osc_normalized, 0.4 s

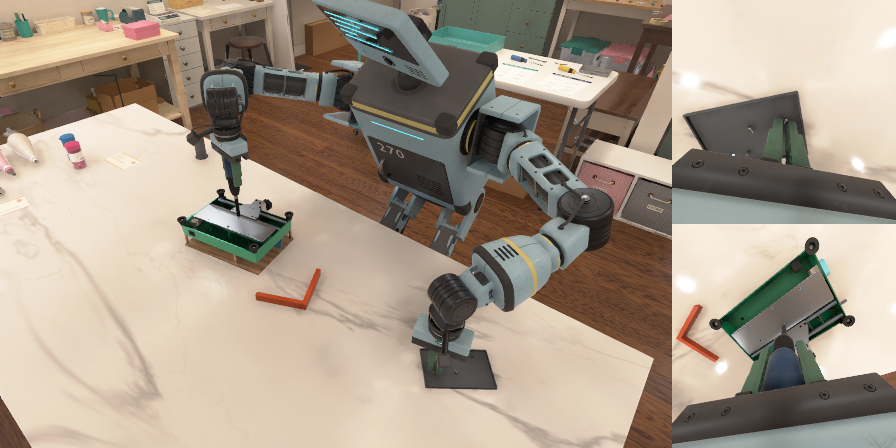R 534 -265 211, 2 0 -100, -17 -99 0, 34. L 552 389 15, 0 0 -100, 25 -97 0, 6. Base. Camera 1127 597 827, -61 -52 -60, -65 76 1

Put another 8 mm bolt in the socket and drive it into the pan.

[0.008, -0.001, -0.006, 0.000, 0.000, 0.000, 1.00, 0.000, 0.000, 0.000, 0.000, 0.000, 0.000, 0.85, 0.000, 0.000, 0.000]
